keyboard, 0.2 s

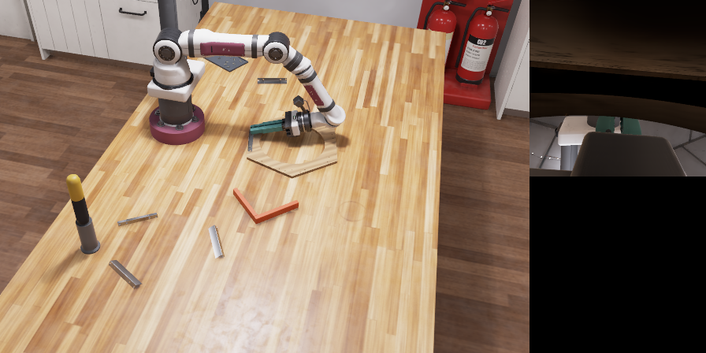R -8 1076 1429, -97 24 3, -4 -1 -100, 6. Camera 1107, 1 66 75, 100 -2 0

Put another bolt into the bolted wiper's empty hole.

> a1 f2 s1 x6
